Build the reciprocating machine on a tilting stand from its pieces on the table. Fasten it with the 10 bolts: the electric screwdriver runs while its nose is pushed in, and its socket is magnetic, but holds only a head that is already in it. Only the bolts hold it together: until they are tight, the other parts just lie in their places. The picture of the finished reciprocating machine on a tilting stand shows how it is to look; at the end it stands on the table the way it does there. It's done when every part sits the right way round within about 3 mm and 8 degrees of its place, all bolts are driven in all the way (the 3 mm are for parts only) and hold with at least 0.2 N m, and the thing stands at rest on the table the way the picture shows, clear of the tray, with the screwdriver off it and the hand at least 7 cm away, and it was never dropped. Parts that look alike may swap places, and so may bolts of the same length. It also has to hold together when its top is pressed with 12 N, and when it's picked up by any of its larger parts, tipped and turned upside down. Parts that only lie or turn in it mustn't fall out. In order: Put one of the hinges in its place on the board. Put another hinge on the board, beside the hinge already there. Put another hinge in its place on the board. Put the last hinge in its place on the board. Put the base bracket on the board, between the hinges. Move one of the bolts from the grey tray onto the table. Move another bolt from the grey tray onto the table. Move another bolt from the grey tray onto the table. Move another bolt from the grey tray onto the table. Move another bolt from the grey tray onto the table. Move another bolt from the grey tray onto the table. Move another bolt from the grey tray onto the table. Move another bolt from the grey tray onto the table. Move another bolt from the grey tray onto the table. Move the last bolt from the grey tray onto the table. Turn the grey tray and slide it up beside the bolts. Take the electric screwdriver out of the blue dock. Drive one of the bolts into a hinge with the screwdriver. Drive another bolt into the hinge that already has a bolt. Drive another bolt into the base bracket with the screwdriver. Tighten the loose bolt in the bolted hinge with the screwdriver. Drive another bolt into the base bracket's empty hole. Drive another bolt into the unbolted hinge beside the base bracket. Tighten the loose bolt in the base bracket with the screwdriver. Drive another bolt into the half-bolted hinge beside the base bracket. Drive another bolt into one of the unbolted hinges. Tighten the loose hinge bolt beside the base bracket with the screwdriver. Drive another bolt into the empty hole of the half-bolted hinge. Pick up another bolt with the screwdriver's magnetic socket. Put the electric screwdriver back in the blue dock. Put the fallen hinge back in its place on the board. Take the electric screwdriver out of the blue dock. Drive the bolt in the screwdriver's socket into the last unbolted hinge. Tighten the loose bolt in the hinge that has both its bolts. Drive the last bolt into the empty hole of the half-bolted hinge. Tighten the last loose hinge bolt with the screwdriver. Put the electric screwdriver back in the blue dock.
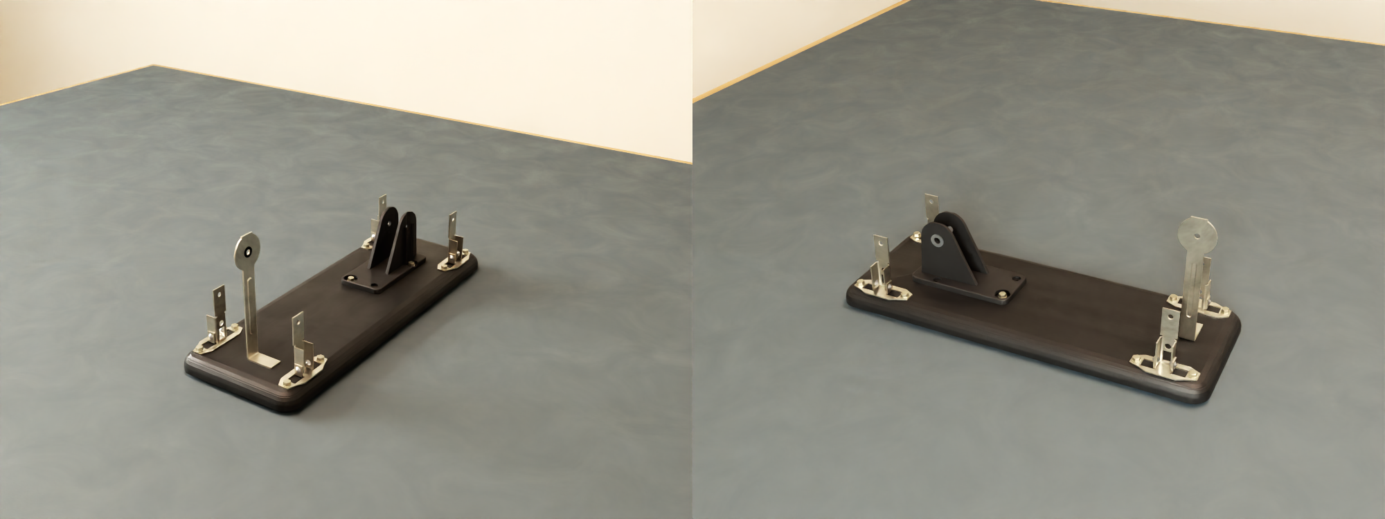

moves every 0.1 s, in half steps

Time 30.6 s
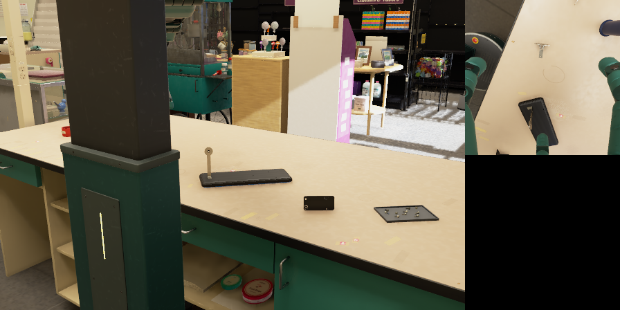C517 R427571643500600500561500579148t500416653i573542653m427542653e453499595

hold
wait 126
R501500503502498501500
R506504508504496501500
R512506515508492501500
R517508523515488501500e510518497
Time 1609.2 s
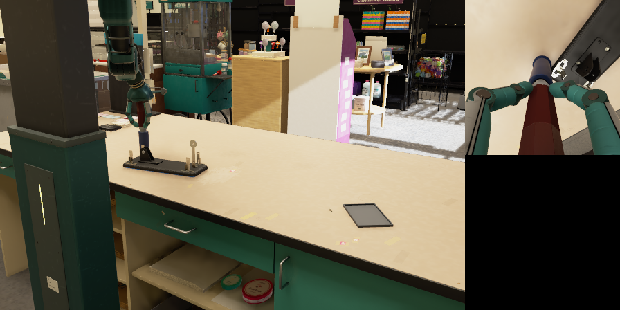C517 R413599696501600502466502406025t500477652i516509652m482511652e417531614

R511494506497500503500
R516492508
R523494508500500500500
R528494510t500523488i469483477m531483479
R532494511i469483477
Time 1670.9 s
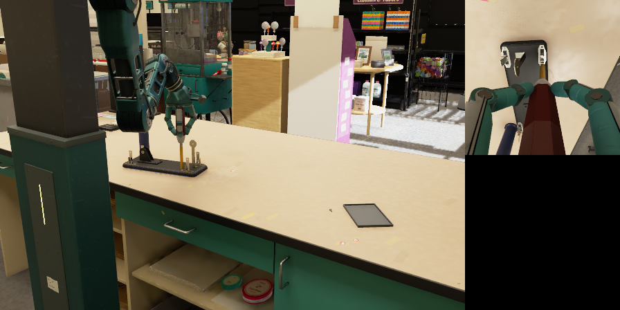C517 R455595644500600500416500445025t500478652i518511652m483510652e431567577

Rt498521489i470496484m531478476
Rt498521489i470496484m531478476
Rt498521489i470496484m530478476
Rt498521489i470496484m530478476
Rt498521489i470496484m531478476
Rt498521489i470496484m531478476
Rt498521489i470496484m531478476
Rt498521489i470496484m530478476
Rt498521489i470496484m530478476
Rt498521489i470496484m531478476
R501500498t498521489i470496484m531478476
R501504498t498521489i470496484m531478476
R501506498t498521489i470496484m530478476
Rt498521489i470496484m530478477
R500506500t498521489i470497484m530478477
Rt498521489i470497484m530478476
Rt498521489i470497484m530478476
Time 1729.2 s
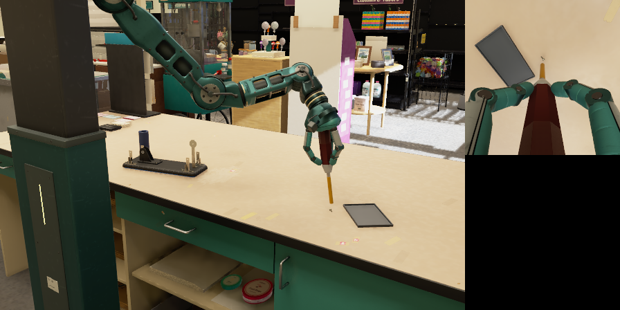C517 R566597564516599500447508584025t500479652i518511652m483510652e483548566

R506512496t498521489i472497486m531478474
R506512496t498521489i472497486m531478474
R504510495t498521489i472497486m531478474
R501508496t498521489i472497486m531478474
R496508499t498521489i472497486m531478474
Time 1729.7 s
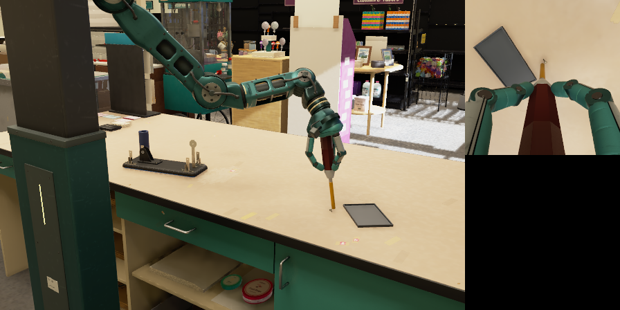C517 R567600563516599500447508584025t500479652i518511652m483510652e484547566

R489504500t498521489i472497486m531478474
R485500499t498521489i472497486m531478474
R482498498t498521489i472497486m531478474
R482498496t498521489i472497486m531478474
R485496495t498521489i472497486m531478474
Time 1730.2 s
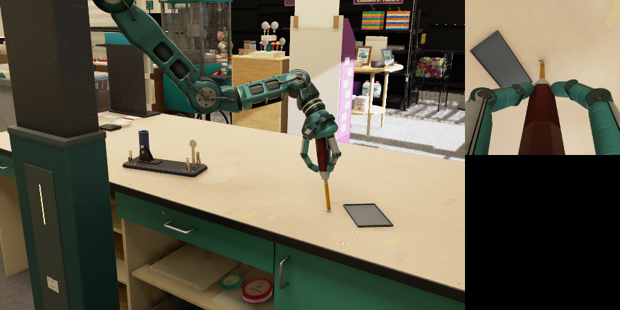C517 R563601562516599500447508584025t500479652i518511652m483510652e481550565

R487496493t498521489i472497486m531478474
R493494495t498521489i472497486m531478474
R496490501t498521489i472497486m531478474
R497486501t498521489i472497486m531478474
R498484499t498521489i472497486m531478474
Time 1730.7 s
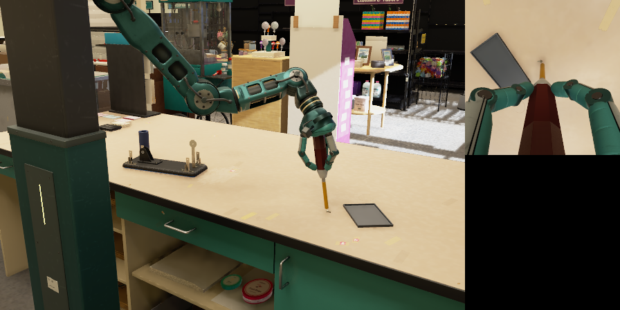C517 R562599562516599500447508584025t500479652i518511652m483510652e479552565

R499482497t498521489i472497486m531478474
R501482496t498521489i472497486m531478474
R503482497t498521489i472497486m531478474
R503484497t498521489i472497486m531478474
Rt498521489i472497486m531478474
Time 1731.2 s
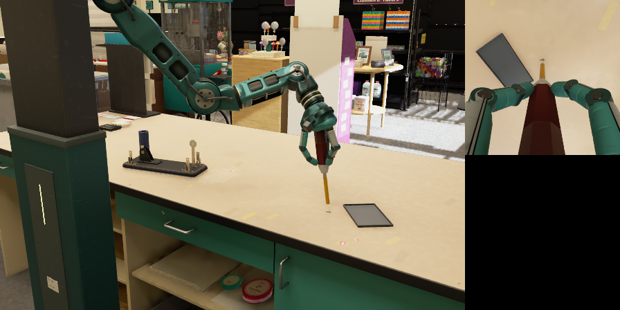C517 R563595561516599500447508584025t500479652i518511652m483510652e480551565

Rt498521489i472497487m531478475
R498496499t498521489i472497487m531478475
Rt498521489i472497486m531478474
Rt498521489i472497486m531478474
Rt498521489i472497486m531478474
Rt498521489i472498487m531478475
Rt498521489i472498487m531478475
Rt498521489i472497486m531478474
Rt498521489i472497486m531478474
R500498500t498521489i472498486m531478474
Rt498521489i472498487m531478475
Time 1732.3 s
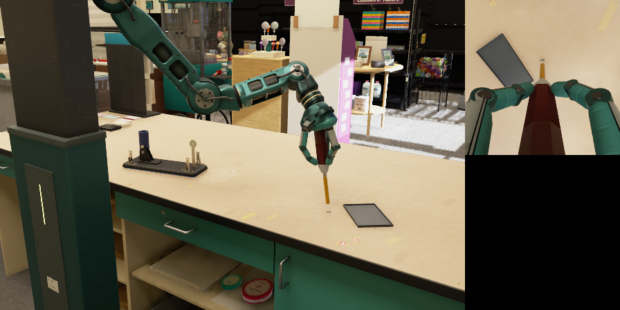C517 R563595561516599500447508584025t500479652i518511652m483510652e480551564

Rt498521489i472498487m531478475
Rt498521489i472498487m531478475
Rt498521489i472498486m531478474
Rt498521489i472498486m531478474
Rt498521489i472498487m531478475
Rt498521489i472498487m531478475
Rt498521489i472498487m531478475
Rt498521489i472498487m531478475
Rt498521489i472498487m531478475
Rt498521489i472498487m531478475
Rt498521489i472498487m531478475
Rt498521489i472498487m531477475
Rt498521489i472498487m531477475
Rt498521489i472498487m531477475
Rt498522489i472498487m531477475
Rt498522489i472498487m531477474
Rt498521489i472498487m531477474
Rt498521489i472498487m531477475
Rt498521489i472498487m531477475
Rt498522489i472498487m531477475
Rt498522489i472498487m531477474
Rt498521489i472498487m531477474
Rt498521489i472498487m531477474
Rt498521489i472498487m531477475
Rt498522489i472498487m531477475
Rt498522489i472498487m531477474
Rt498521489i472498487m531477474
Rt498521489i472498487m531477474
Rt498522489i472498487m531477474
Rt498522489i472498487m531477474
Rt498522489i472498487m531477474
Rt498521489i472498487m531477474
Rt498521489i472498487m531477474
Rt498522489i472498487m531477474
Rt498522489i472498487m531477474
R498494499502500501500t498522489i472498487m531477474
R496482499506502500500t498521489i472498487m531477474
R494474498513506498500t498521489i472498487m531477474
R491484497522508499500t498522489i472498487m531477474
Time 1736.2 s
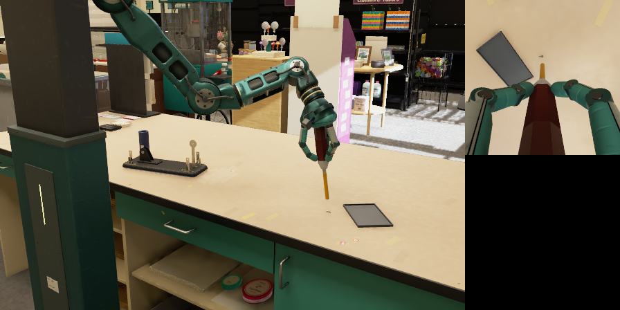C517 R562592561516598507449503586025t500479652i518511652m483510652e480551563

R486500497532510499500t498522489i472498487m531477474
R485508495537512498500t498522489i472498487m531477474
R485508495537514498500t498522489i472498487m531477474
R486508497537514498500t498522489i472498487m531477474
R484510497536514500500t498522489i472498487m531477474
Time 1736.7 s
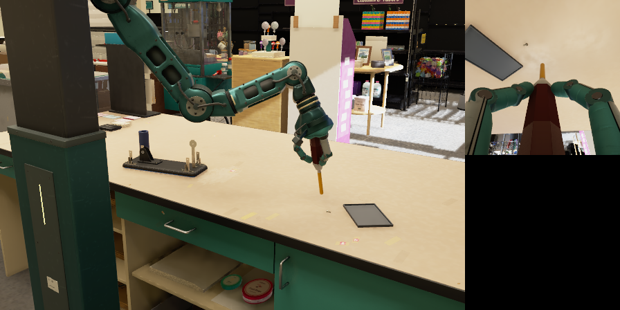C517 R558594561520591536459474588025t500479652i518511652m483510652e476554556

R484508497536514500500t498522489i472498487m531477474
R484508497535516502500t498522489i472498487m531477474
R487508495535518502500t498522489i472498487m531477474
R487508495535518504500t498522489i472498487m531477474
R486510497535518504500t498522489i472498487m531477474
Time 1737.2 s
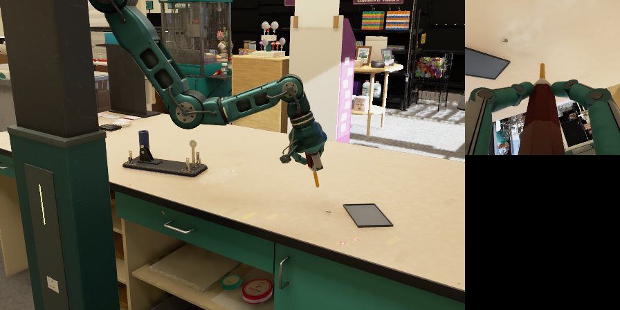C517 R555596561525577558472448581025t500479652i518511652m483510652e472557549

R486508497533520503500t498522489i472498487m531477474
R484508497533520503500t498522489i472498487m531477474
R486508497532520505500t498522489i472498487m531477474
R485510499533520508500t498522489i472498487m531477474
R485510499531520507500t498522489i472498487m531477474
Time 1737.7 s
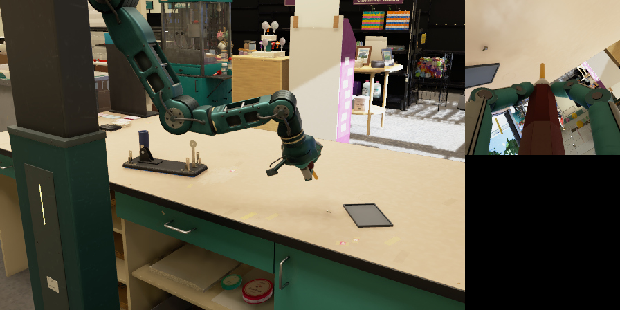C517 R552599561535557574489424564025t500479652i518511652m483510652e466560545

R486508497531522507500t498522489i472498487m531477474
R486508497531522509500t498522489i472498487m531477474
R485508499531520509500t498522489i472498487m531477474
R487508500531520509500t498522489i472498487m531477474
R487510500531522509500t498522489i472498487m531477474
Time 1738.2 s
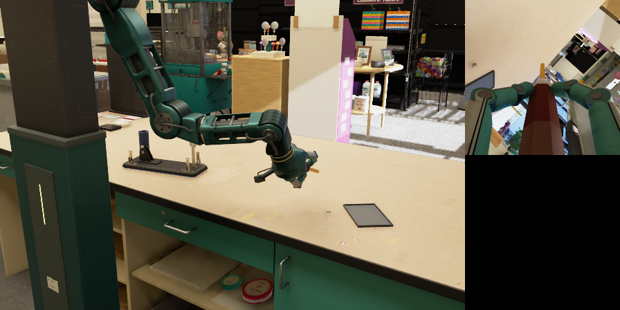C517 R549601561548536580508407537025t500479652i518511652m483510652e461562543

R485510499531522509500t498522489i472498487m531477474
R485508499530522511500t498522489i472498487m531477474
R487508500530522511500t498522489i472498487m531477474
R487508500529522513500t498522489i472498487m531477474
R485508499529522513500t498522489i472498487m531477474
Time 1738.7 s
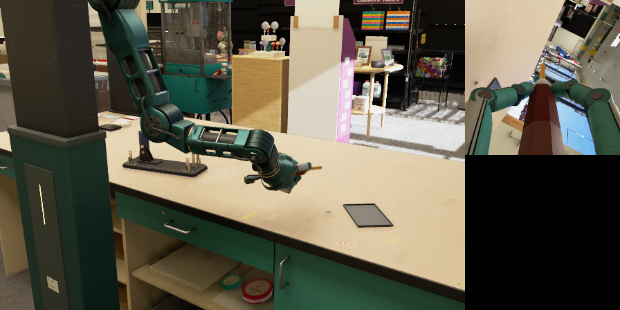C517 R546603560562519576522403507025t500479652i518511652m483510652e455565543

R487508502529522513500t498522489i472498487m531477474
R486510504529522513500t498522489i472498487m531477474
R487508502529520513500t498522489i472498487m531477474
R485508499529520513500t498522489i472498487m531477474
R487506500529522513500t498522489i472498487m531477474
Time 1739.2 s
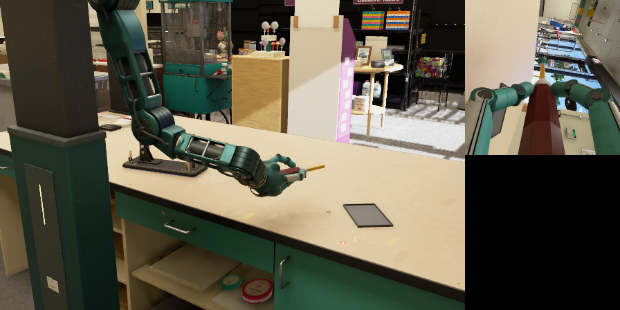C517 R543605560574509567531408478025t500479652i518511652m483510652e449567545

R487506502529522514500t498522489i472498487m531477474
R489506502529520514500t498522489i472498487m531477474
R489506502531520515500t498522489i472498487m531477474
R487506500531520515500t498522489i472498487m531477474
R487508500529520514500t498522489i472498487m531477474
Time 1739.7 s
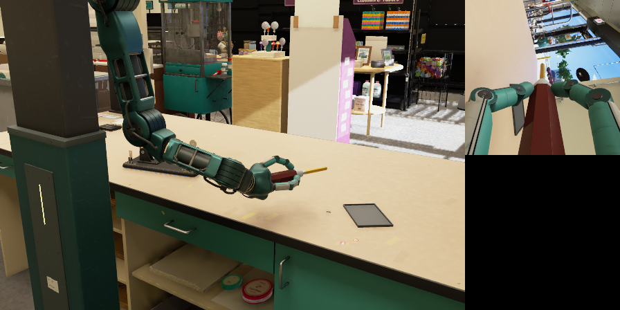C517 R540607560586503551536425444025t500479652i518511652m483510652e442568548

R487506502529520514500t498522489i472498487m531477474
R486506504531520515500t498522489i472498487m531477474
R489506502531520515500t498522489i472498487m531477474
R489506502529520514500t498522489i472498487m531477474
R489506502531518515500t498522489i472498487m531477474
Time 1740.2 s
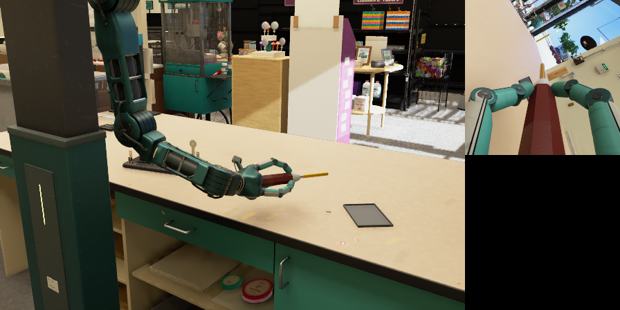C517 R537609560594504535532449420025t500479652i518511652m483510652e436570551

R489504500531518515500t498522489i472498487m531477474
R489506502530518517500t498522489i472498487m531477474
R489504502530518517500t498522489i472498487m531477474
R487504502531518515500t498522489i472498487m531477474
R489506500531518515500t498522489i472498487m531477474
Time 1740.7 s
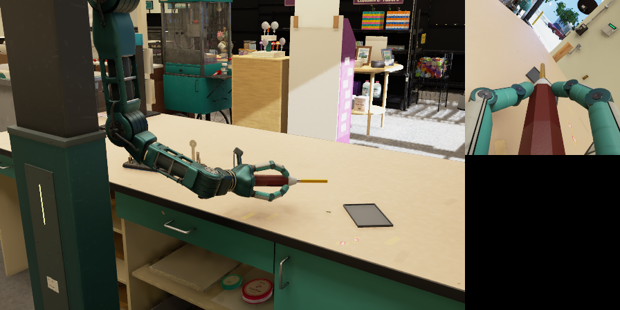C517 R535611560597510522524476406025t500479652i518511652m483510652e429570554

R489506500531518515500t498522489i472498487m531477474
R489504500531518515500t498522489i472498487m531477474
R487504502531518515500t498522489i472498487m531477474
R489504500531518513500t498522489i472498487m531477474
R489504500531516513500t498522489i472498487m531477474
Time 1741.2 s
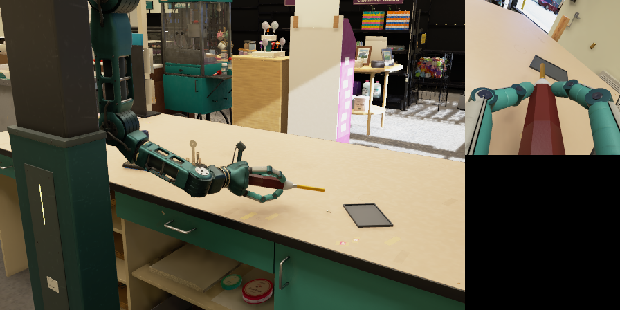C517 R532613560597521509507510401025t500479652i518511652m483510652e423570556

R489504500531516513500t498522489i472498487m531477474
R489504502533516514500t498522489i472498487m531477474
R489504500533516514500t498522489i472498487m531477474
R489504500531516513500t498522489i472498487m531477474
R489506500531516513500t498522489i472498487m531477474
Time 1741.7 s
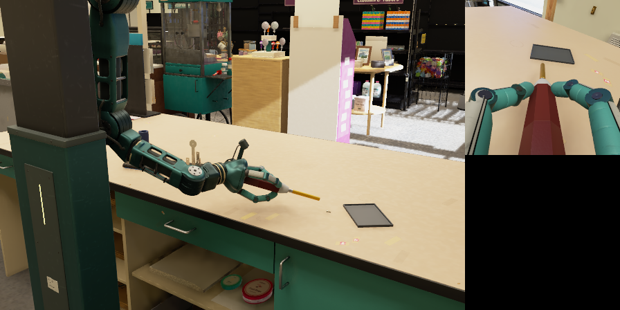C517 R529615560595532502489538408025t500479652i518511652m483510652e418570558

R492504499528514512500t498522489i472498487m531477474
R496506501520512509500t498522489i472498487m531477474
R502516501513508505500t498522489i472498487m531477474
R506522500t498521489i472498487m531477474
R507514498t498521489i472498487m531477474
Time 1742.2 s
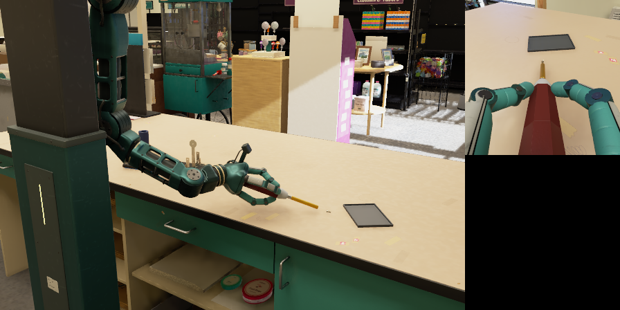C517 R529618560593537500480550416025t500479652i518511652m483510652e418570557

R503504499499500502500t498522489i472498487m531477474
R500498500t498522489i472498487m531477474
Rt498522489i472498487m531477474
Rt498521489i472498487m531477474
Rt498521489i472498487m531477474
Rt498522489i472498487m531477474
Rt498522489i472498487m531477474
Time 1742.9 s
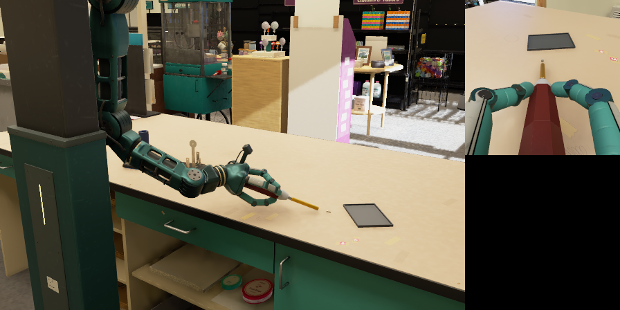C517 R529619560592538500480550416025t500479652i518511652m483510652e418570557

Rt498522489i472498487m531477474
Rt498521489i472498487m531477474
Rt498521489i472498487m531477474
Rt498521489i472498487m531477474
Rt498522489i472498487m531477474
Rt498522489i472498487m531477474
Rt498521489i472498487m531477474
Rt498521489i472498487m531477474
Rt498521489i472498487m531477474
Rt498522489i472498487m531477474
Rt498522489i472498487m531477474
Rt498521489i472498487m531477474
Rt498521489i472498487m531477474
Rt498521489i472498487m531477474
Rt498522489i472498487m531477474
Rt498522489i472498487m531477474
Rt498521489i472498487m531477474
Rt498521489i472498487m531477474
Rt498521489i472498487m531477474
Rt498522489i472498487m531477474
Rt498522489i472498487m531477474
R500500500t498521489i472498487m531477474
R500506500t498521489i472498487m531477474
R498510499t498521489i472498487m531477474
R498512499t498521489i472498487m531477474
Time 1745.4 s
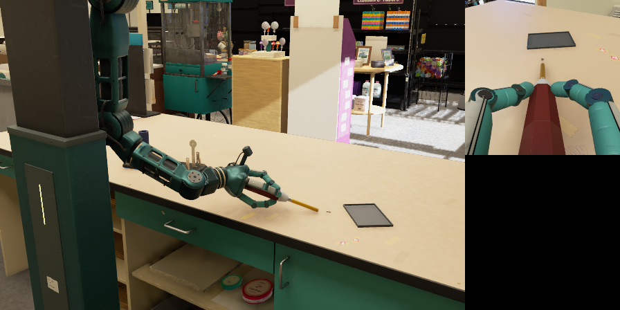C517 R529621559593538500480550416025t500479652i518511652m483510652e419570557

R500510500t498521489i472498487m531477474
Rt498521489i472498487m531477474
Rt498521489i472498487m531477474
Rt498521489i472498487m531477474
R497500501501500503500t498521489i472498487m531477474
Rt498521489i472498487m531477474
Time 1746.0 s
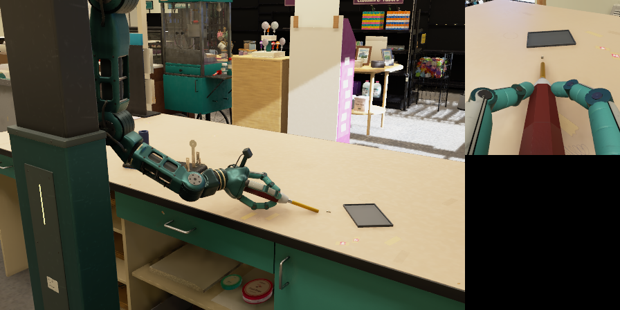C517 R529622560592538500479550416025t500479652i518511652m483510652e420570557

Rt498521489i472498487m531477474
R500500500t498521489i472498487m531477474
Rt498521489i472498487m531477474
Rt498521489i472498487m531477474
Rt498521489i472498487m531477474
Rt498521489i472498487m531477474
Rt498521489i472498487m531477474
Rt498521489i472498487m531477474
Rt498521489i472498487m531477474
Rt498521489i472498487m531477474
Rt498521489i472498487m531477474
Rt498521489i472498487m531477474
Rt498521489i472498487m531477474
Rt498521489i472498487m531477474
Rt498521489i472498487m531477474
Rt498521489i472498487m531477474
Rt498521489i472498487m531477474
Rt498521489i472498487m531477474
Rt498521489i472498487m531477474
Rt498521489i472498487m531477474
Rt498521489i472498487m531477474
Rt498521489i472498487m531477474
Rt498521489i472498487m531477474
R500494500t498521489i472498487m531477474
R500486500t498521489i472498487m531477474
Rt498521489i472498487m531477474
R498494499t498521489i472498487m531477474
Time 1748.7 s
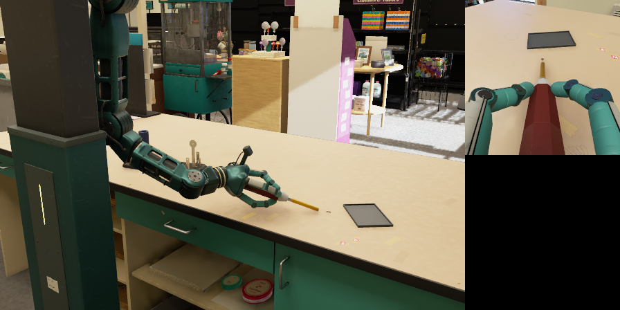C517 R529620560592539500479550416025t500479652i518511652m483510652e419570557

Rt498521489i472498487m531477474
Rt498521489i472498487m531477474
Rt498521489i472498487m532477474
Rt498521489i472498487m532477474
Rt498521489i472498487m532477474
Rt498521489i472498487m532477474
Rt498521489i472498487m532477474
Rt498521489i472498487m532477474
Rt498521489i472498487m532477474
Rt498521489i472498487m532477473
Rt498521489i472498487m532477473
Rt498521489i472498487m532477473
Rt498521489i472498487m532477473
Rt498521489i472498487m532477473
Rt498521489i472498487m532477473
Rt498521489i472498487m532477473
Rt498521489i472498487m532477473
Rt498521489i472498487m532477473
Rt498521489i472498487m532477473
Rt498521489i472498487m532477473
Rt498521489i472498487m532477473
Rt498521489i472498487m532477473
Rt498521489i472498487m532477473
Rt498521489i472498487m532477473
Rt498521489i472498487m532477473
Rt498521489i472498487m532477473
Rt498521489i472498487m532477473
Rt498521489i472498487m532477473
Rt498521489i472498487m532477473
Rt498521489i472498487m532477473
Rt498521489i472498487m532477473
Rt498521489i472498487m532477473
Rt498521489i472498487m532477473
R508498501t498521489i472498487m532477473
R523498502499498502500t498521489i472498487m532477473
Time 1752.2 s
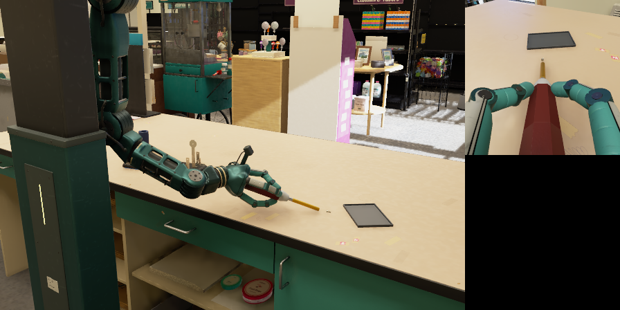C517 R530620560592539500479550416025t500479652i518511652m483510652e419570557

R533498503t498521489i472498487m532477473
R531498502501500503500t498521489i472498487m532477473
R525498500t498521489i472498487m532477473
R522498499499500502500t498521489i472498487m532477473
R520498498t498521489i472498487m532477473
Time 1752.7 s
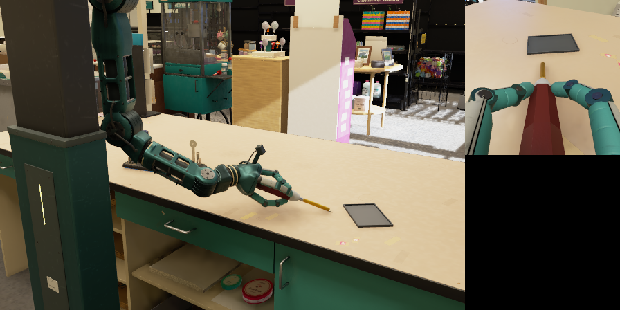C517 R538620560591540501479549416025t500479652i518511652m483510652e426570555

R520498498t498521489i472498487m532477473
R522498499t498521489i472498487m532477473
R521498501t498521489i472498487m532477473
R519498500t498521489i472498487m532477473
R519498500t498521489i472498487m532477473
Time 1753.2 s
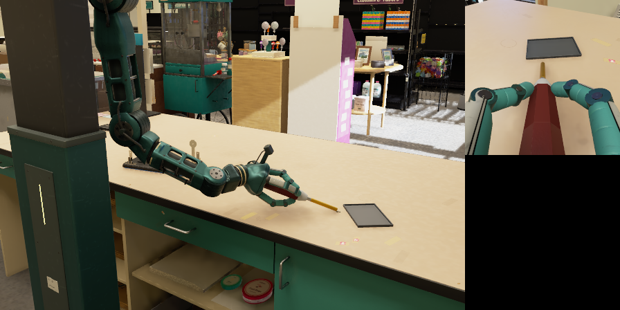C517 R543620560591541501479549416025t500479652i518511652m483510652e431570554

R520498498t498521489i472498487m532477473
R522498499t498521489i472498487m532477473
R515500499t498521489i472498487m532477473
Rt498521489i472498487m532477473
R496498501t498521489i472498487m532477473
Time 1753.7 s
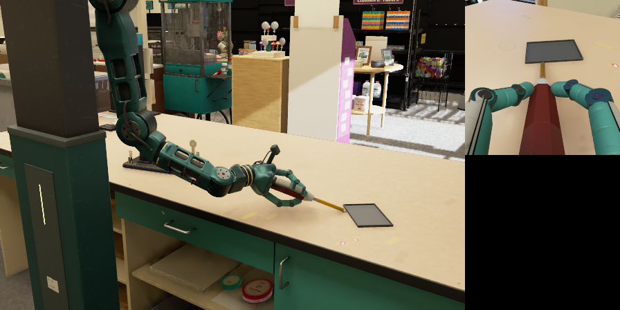C517 R547620560591541501479549416025t500479652i518511652m483510652e436570554

R485498501t498521489i472498487m532477473
R475500500t498521489i472498487m532477473
R471502498t498521489i472498487m532477473
R477502498t498521489i472498487m532477473
R490504499t498521489i472498487m532477473
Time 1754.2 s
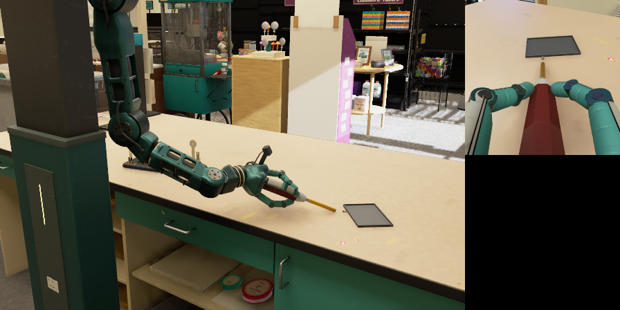C517 R542621559591541501479549416025t500479652i518511652m483510652e431570554

R502504501t498521489i472498487m532477473
R506502502t498521489i472498487m532477473
R506500502t498521489i472498487m532477473
R506500500t498521489i472498487m532477473
Rt498521489i472498487m532477473
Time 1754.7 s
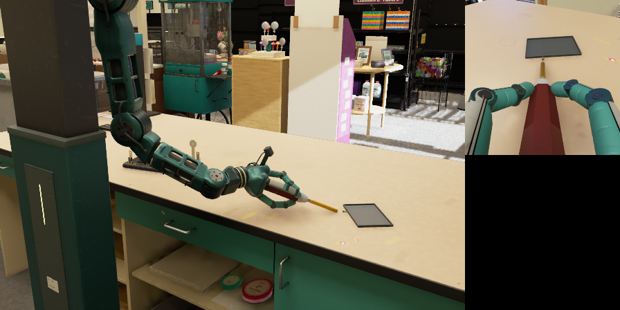C517 R543621560592540501479549416025t500479652i518511652m483510652e432570554

Rt498521489i472498487m532477473
Rt498521489i472498487m532477473
Rt498521489i472498487m532477473
Rt498521489i472498487m532477473
Rt498521489i472498487m532477473
Rt498521489i472498487m532477473
Rt498521489i472498487m532477473
Rt498521489i472498487m532477473
Rt498521489i472498487m532477473
Rt498521489i472498487m532477473
Rt498521489i472498487m532477473
Rt498521489i472498487m532477473
Rt498521489i472498487m532477473
Rt498521489i472498487m532477473
Rt498521489i472498487m532477473
Rt498521489i472498487m532477473
Rt498521490i472498487m532477473
Rt498521490i472498487m532477473
Rt498521489i472498487m532477473
Rt498521489i472498487m532477473
Rt498521489i472498487m532477473
Rt498521489i472498487m532477473
Rt498521489i472498487m532477473
Rt498521490i472498487m532477473
Rt498521490i472498487m532477473
Rt498521489i472498487m532477473
Rt498521489i472498487m532477473
Rt498521489i472498487m532477473
Rt498521490i472498487m532477473
Rt498521490i472498487m532477473
Rt498521489i472498487m532477473
R502500501t498521489i472498487m532477473
R506500500t498521489i472498487m532477473
R511500500t498521490i472498487m532477473
R513500498t498521490i472498487m532477473
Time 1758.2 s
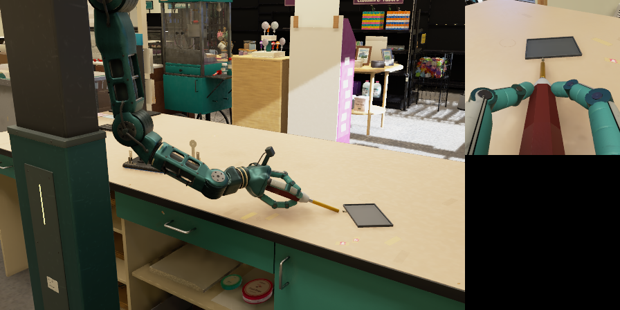C517 R544621560592540501479549416025t500479652i518511652m483510652e434570554

R513500498t498521490i472498487m532477473
R511500500t498521489i472498487m532477473
R508500501t498521489i472498487m532477473
R506500500t498521489i472498487m532477473
R506498500t498521490i472498487m532477473
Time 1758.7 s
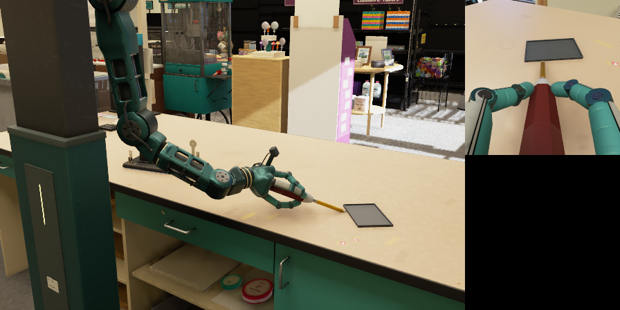C517 R547621559592540501479549416025t500479652i518511652m483510652e437570553

R508498501t498521490i472498487m532477473
Rt498521490i472498487m532477473
Rt498521490i472498487m532477473
R503500499t498521490i472498487m532477473
R498500499t498521490i472498487m532477473
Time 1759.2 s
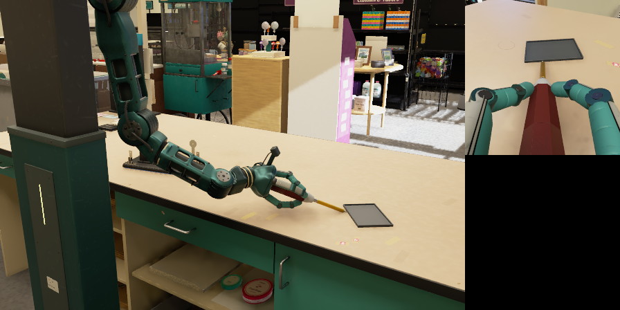C517 R548621559592540501479549416025t500479652i518511652m483510652e437569553

R496500501493498502500t498521489i472498487m532477473
R496500501480492502500t498521489i472498487m532477473
R496500499472488501500t498521489i472498487m532477473
R496500499470488500500t498521490i472498487m532477473
R500498500478490501500t498521490i472498487m532477473
